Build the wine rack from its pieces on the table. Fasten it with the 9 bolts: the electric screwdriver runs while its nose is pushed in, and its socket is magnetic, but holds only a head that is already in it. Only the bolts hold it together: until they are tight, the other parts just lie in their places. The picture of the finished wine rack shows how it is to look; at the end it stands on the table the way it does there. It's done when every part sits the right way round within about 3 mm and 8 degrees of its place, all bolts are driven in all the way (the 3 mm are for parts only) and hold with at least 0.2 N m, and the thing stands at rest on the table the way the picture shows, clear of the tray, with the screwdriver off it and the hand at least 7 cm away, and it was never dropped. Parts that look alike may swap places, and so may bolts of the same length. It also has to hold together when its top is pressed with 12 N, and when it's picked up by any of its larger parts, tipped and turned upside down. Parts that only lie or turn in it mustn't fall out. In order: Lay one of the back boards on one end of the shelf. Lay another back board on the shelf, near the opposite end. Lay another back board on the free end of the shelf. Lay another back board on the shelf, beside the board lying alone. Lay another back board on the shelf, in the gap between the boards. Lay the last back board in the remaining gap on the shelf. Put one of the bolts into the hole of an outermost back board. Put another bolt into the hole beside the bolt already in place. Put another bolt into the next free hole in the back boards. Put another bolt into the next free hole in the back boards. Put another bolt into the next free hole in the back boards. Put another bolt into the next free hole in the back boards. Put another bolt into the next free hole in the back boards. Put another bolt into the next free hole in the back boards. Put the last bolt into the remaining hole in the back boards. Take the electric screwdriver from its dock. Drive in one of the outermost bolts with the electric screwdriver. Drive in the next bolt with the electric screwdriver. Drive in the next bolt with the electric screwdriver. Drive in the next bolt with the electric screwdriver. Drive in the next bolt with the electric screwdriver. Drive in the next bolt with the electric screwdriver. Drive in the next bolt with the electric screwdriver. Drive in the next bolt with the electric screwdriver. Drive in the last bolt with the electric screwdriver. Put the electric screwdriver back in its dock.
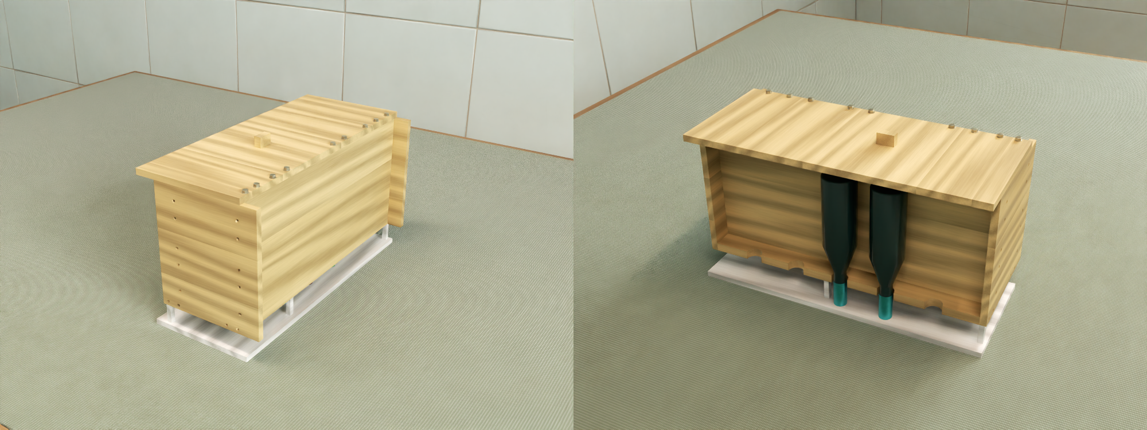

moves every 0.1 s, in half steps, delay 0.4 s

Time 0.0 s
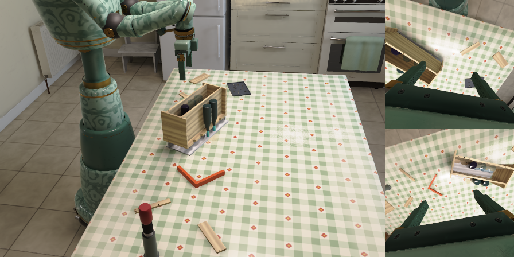C532 R489644578500600500518500598110e425608606 L486664669500600500518500598110e424618706

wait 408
R498498499
R499496494496496499500
R499494489491490498500
R500492484487486500500
R500488477482482501500e494504485
R501484473477478500500
R499482469473472502500e488508480
R501478467469466503500
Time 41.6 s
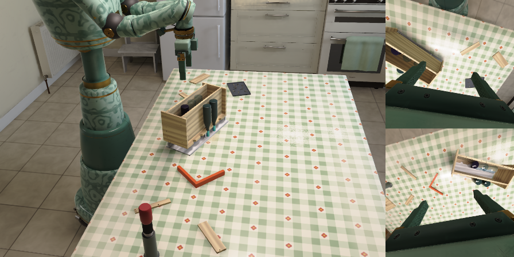C532 R489643576501600496513504599110e424608605 L486664669500600500518500598110e424618706

R502472466465462505500e486510476
R502468468461458507500
R502464468457452509500e480512471
R505458471452448513500e479510463
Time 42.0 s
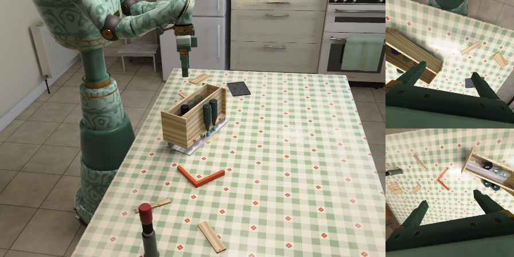C532 R489640570502597478494522597110e422610601 L486664669500600500518500598110e424618707

R510454475445446518500e480508461
R513448480438446523500e482504462
R518440484430444526500e483502461
R522432489422444530500e484500456
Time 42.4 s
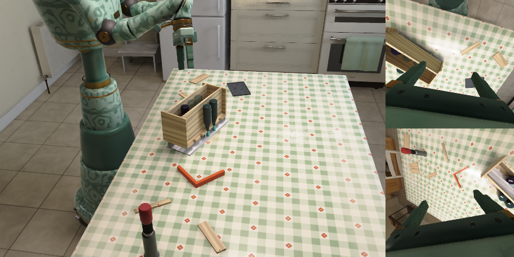C532 R490633563509587451461548579110e418612595 L486664670500600500518500598110e424618706

R527426498413444535500e486496450
R531420509405448539500e488490447
R533418526395452542500e490486446
R532422546387454543500e489482443
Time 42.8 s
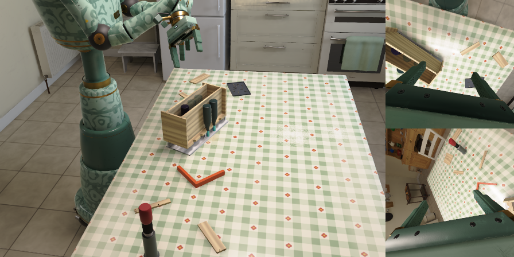C532 R493621559522558421427563526110e414613586 L486664669500600500518500598110e424618706

R525436568379458542500e487480439
R514458588372462541500e484476436
R502486604366466539500e483472435
R483512614355472538500e480466433
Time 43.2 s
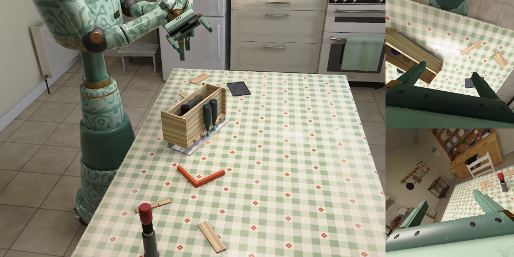C532 R500604563546504411415529456110e411610575 L486664669500600500518500598110e424618706

R461530622335482527500e479460430
R444526614321496503500e486456435
R441506593324512470500e497454446
R444486573341522440500e507456459
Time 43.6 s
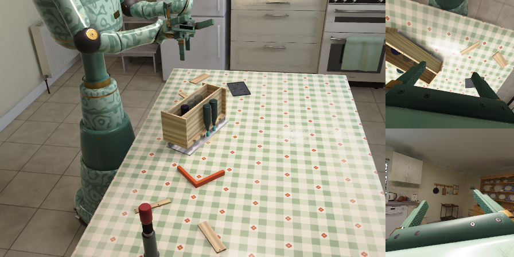C532 R502598583574453452433448446110e408605561 L486664669500600500518500598110e424618707

R451476561358528418500e511462470
R455480553374530402500e516464477
R454490545387528389500 L499498502
R453504537399522383500e517466482
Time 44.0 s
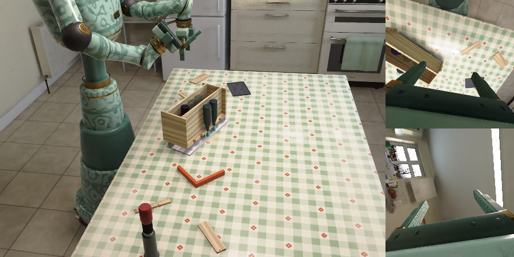C532 R491601605572436526432438538110e406595550 L485664669500600500518500598110e424618706

R453522529410514382500
R454538522420504385500
R452550515428492391500
R451560507435480402500
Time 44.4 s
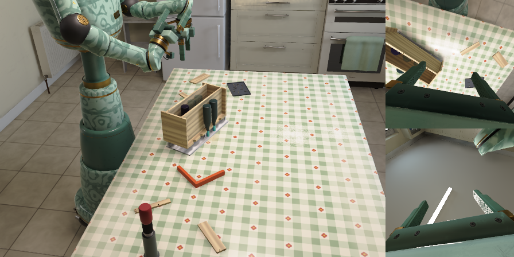C532 R481598616537443574440546565110e408589545 L486664670500600500518500598110e424618706

R453566495442472413500
R454568487447466422500
R459570478450460432500e511478493
R467568468452458439500
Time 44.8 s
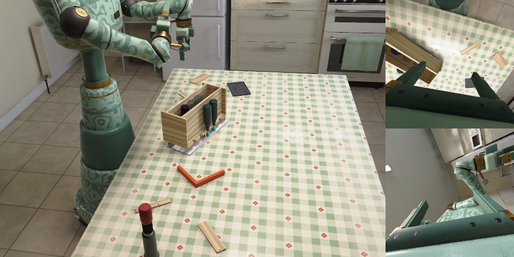C532 R470608621503480598505598520110e410583542 L486664670500600500518500598110e424618706

R476566460455458444500e508484496
R485562452456458449500
R495558445456460452500e505484497
R505550440458462453500
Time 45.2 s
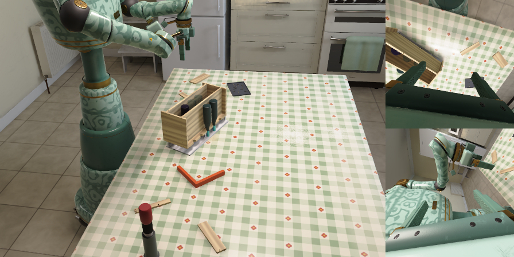C532 R460624617479525595556582491110e412578540 L485664670500600500518500598110e424619706

R513542436460462458500e502488497
R520534434462464462500
R527526434463468466500e504488498
R530518437465470467500
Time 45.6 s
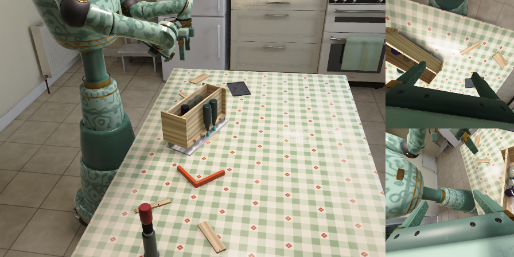C532 R457638606470562572585552491110e413574539 L486664669500600500518500598110e424618706

R532512441468470469500e502490497
R534506445470474473500
R533502449472476478500e501494498
R531498455473478479500
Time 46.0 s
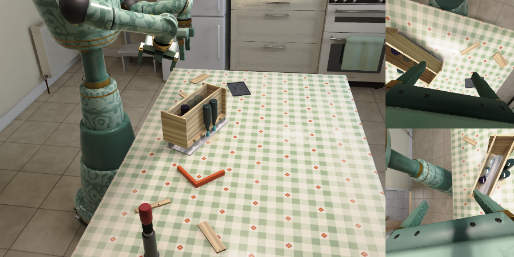C532 R461645592476587544597525504110e413572539 L486664669500600500518500598110e424618707

R527496460477482481500
R526492464480484484500e500496497
R521492471484488488500
R519494477487490490500
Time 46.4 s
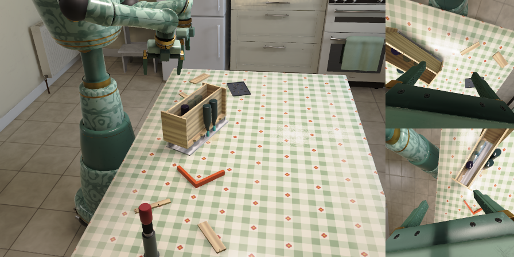C532 R468646580487597520598509520110e414570538 L486664670500600500518500598110e424618706

R515494481489492491500
R509496489492494494500
R504498495
R501498498498500499500
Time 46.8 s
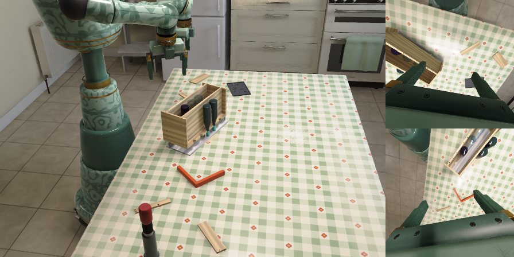C532 R473645572496600505595502530110e414569538 L485664670500600500518500598110e424619706

hold
hold
hold
hold
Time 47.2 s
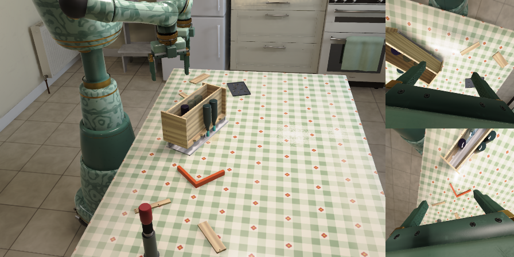C532 R475644570500600500594500533110e414568538 L485664670500600500518500598110e424619706

Le512496520
Le531494548
L500500500e544490563
Le552484567
Le556476565
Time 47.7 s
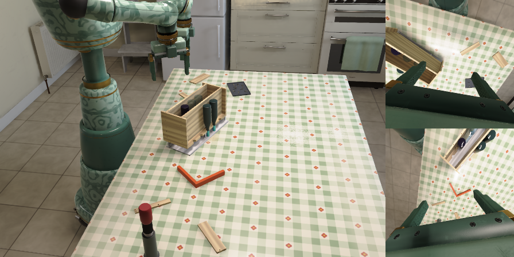C532 R475644570500600500594500533110e414568538 L485664669500600500518500598110e424619708

Le557468561
Le559460555
Le561454549
Le560450540
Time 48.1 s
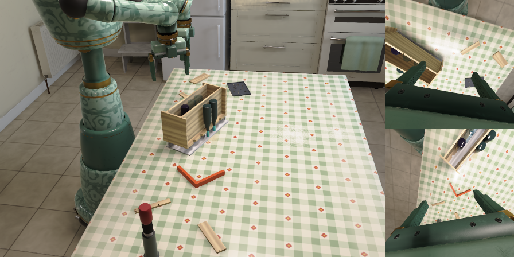C532 R475644570500600500594500533110e414568538 L486664669501600500518500598110e435615721

Le558446533
Le556442527
Le553440520
Le552438511
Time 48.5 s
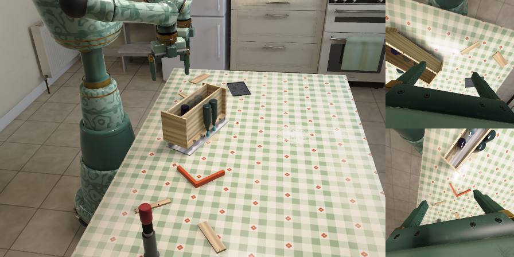C532 R475644570500600500594500533110e414568538 L486664669501600500518499598110e448606731

Le549436503
Le542436498
Le528456497
hold
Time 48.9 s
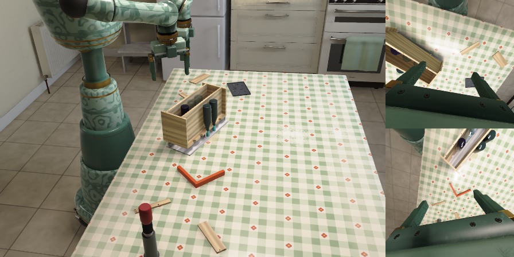C532 R475644570500600500594500533110e414568538 L485664669501600500518500598110e460593735

hold
hold
hold
L499500502
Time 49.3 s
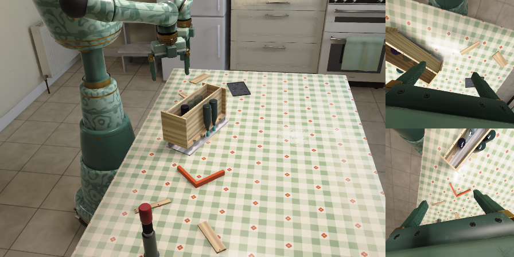C532 R475644570500600500594500533110e414568538 L486664669500600500518500598110e466584735

R500508500 L499508502e496514502
R500524500 L500524500e493536502
R499540502 L498540499e493556502
R499548502 L498548499e493564502
R498548499e505536497 L500548500e495562503
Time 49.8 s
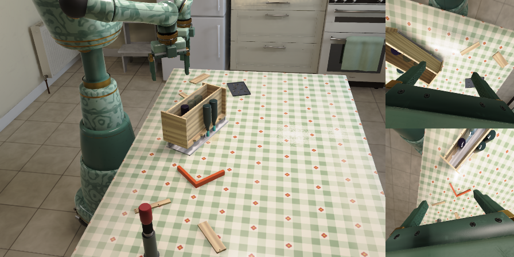C532 R475645570500600500594500533110e414568538 L486665670500600500518500598110e465585735

R498538499 L500538500e495552503
R500522500 L499524502
Le496518502
Re506494499
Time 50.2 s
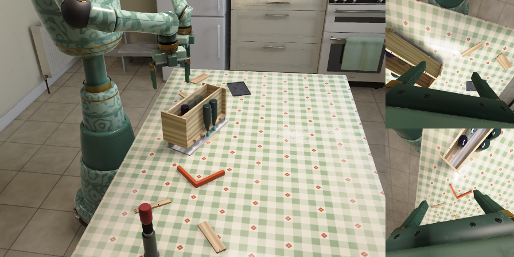C532 R475655570500600500594500533110e415577538 L486675669500600500518500598110e463598735

hold
L500498500
hold
R500498500
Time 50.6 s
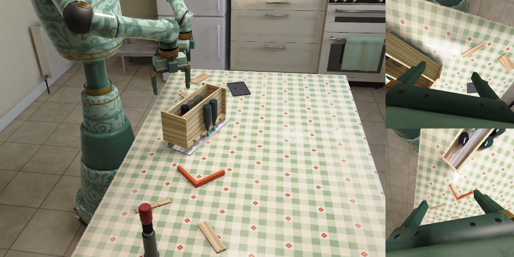C532 R475658570500600500594500533110e415579537 L485678670500600500518500598110e463603736

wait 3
Re500508497 Le503506502
L500498500
Re498510496 Le506510505
hold
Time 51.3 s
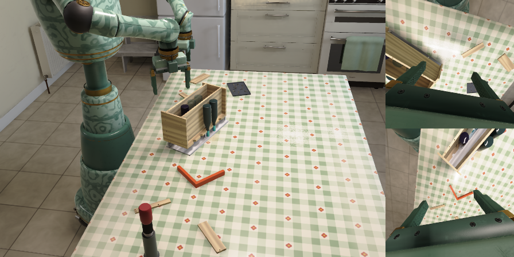C532 R475658570500600500594500533110e415579537 L486678670500600500518500598110e463603736

R497500500e499514494 Le508514506
hold
Re499516494 L497500500e508518506
Re499516494 Le511516506
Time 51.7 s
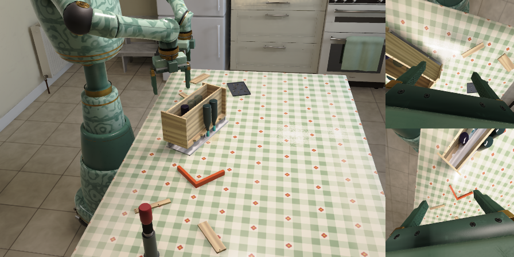C532 R475658570500600500594500533110e415581536 L486678670500600500518500598110e464605736

Re498520493 Le512518507
R500496500e499518494 Le511516506
Re499520494 Le511518506
Re499520494 Le512518507
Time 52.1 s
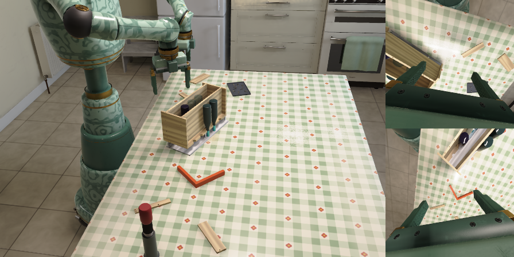C532 R475658570500600500594500533110e415584535 L485678669500600500518500598110e466608738

Re499522494 Le513518506
Re499524494 Le513518506
Re501524496 L500498500e513518506
Re501524496 Le515518504
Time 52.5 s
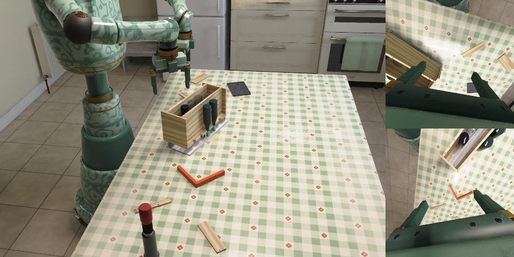C532 R475658570500600500594500533110e414588534 L485678670500600500518500598110e468612739

Re502524494 Le515518504
Re502526494 Le517518504
Re502528494 Le517518504
Re504528495 Le517518504
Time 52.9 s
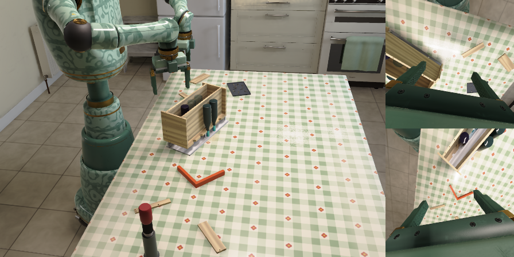C532 R475658570500600500594500533110e414593532 L485678669500600500518500598110e471616740

Re504528495 Le517518504
Re504528495 Le517518504
Re505528497 Le519518502
Re505528497 Le519516502
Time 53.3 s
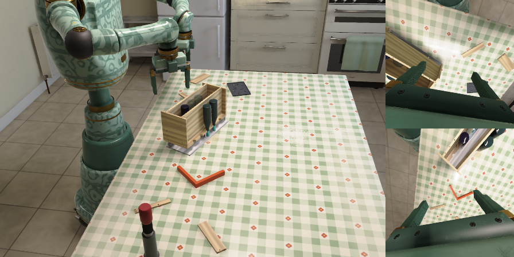C532 R475658570500600500594500533110e414599531 L485678669500600500518500598110e475620741

Re505530497 Le519516502
Re507530498 Le518514499
Re508528496 Le518514499
Re508528496 Le518514499
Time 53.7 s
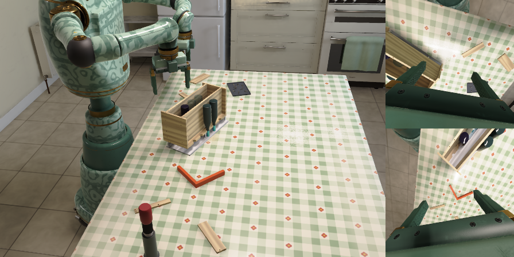C532 R475658570500600500594500533110e415605530 L486678669500600500518500598110e478624742

Re508528496 Le517512501
Re510526497 Le517512501
Re508524499 Le516512500
Re508524499
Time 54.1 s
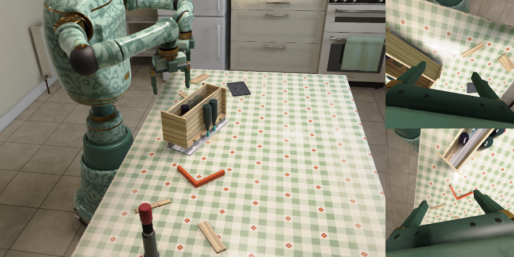C532 R475658570500600500594500533110e416612529 L485678669500600500518500598110e482627742

Re508524499 Le514510498
Re508522499 Le514510498
Re508524499
Re508520499 Le513508500
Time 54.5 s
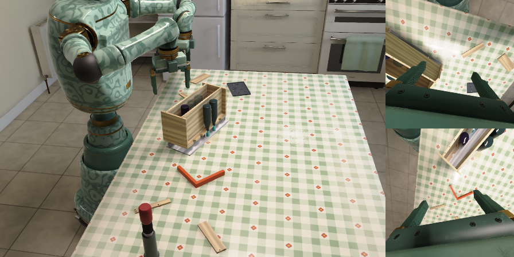C532 R475658570500600500594500533110e417617529 L486678670500600500518500598110e485629742

R499500502e508518499
hold
Re507516501 L500500500e511506499
hold
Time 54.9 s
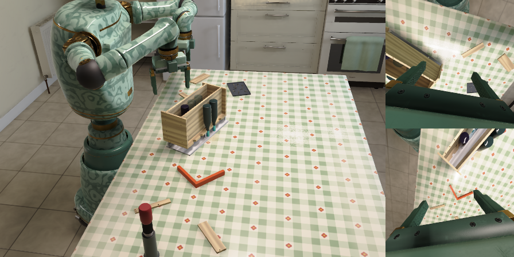C532 R475657570500600500594500533110e419622529 L486677669500600500518500598110e487631741

Re508518499 Le511508499
R500500500 L500500500
Re507514501
hold
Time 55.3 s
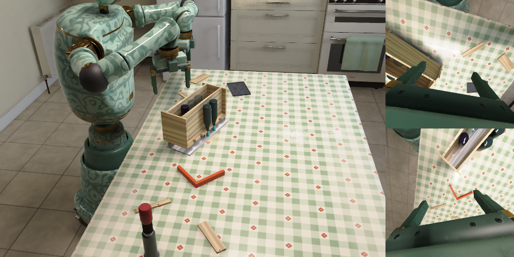C532 R475658570500600500594500533110e420625528 L485678670500600500518500598110e489633741

Le508506499
hold
hold
R500498500 L500498500
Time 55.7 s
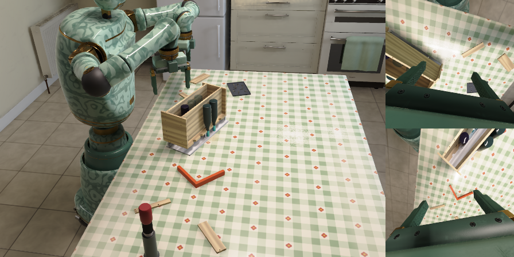C532 R475658570500600500594500533110e422628528 L486678670500600500518500598110e490633741

hold
hold
hold
hold
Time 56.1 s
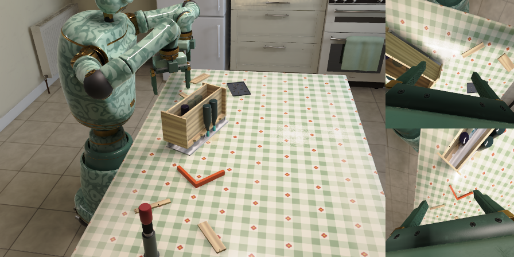C532 R475658570500600500594500533110e422629528 L486678669500600500518500598110e490634741

hold
hold
hold
hold
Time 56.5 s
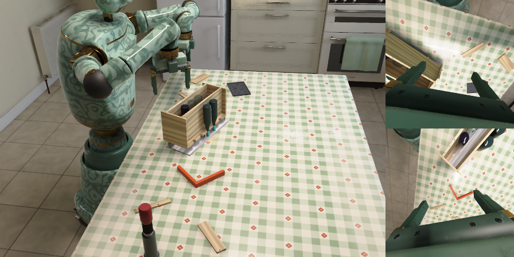C532 R475658570500600500594500533110e422629528 L486678670500600500518500598110e490634741

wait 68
R498502499500502500493
R496514486500510500500
R494530469500520500481
R491548454500532500500
R489562443500540500486
